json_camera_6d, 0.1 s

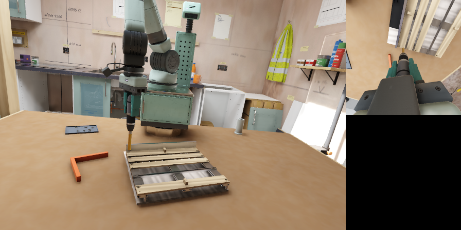R -144 -14 697, -11 95 28, 70 27 -66, 31. Camera 1160, 11 -96 -27
{"arm": {"position": [-0.144, -0.014, 0.697], "rotation": [0.704, -0.129, 0.698, 0.702, 0.273, -0.657], "gripper": 0.031}}

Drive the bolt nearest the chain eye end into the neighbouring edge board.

{"arm": {"position": [-0.147, -0.019, 0.705], "rotation": [0.835, -0.071, 0.546, 0.541, 0.293, -0.789], "gripper": 0.000}}
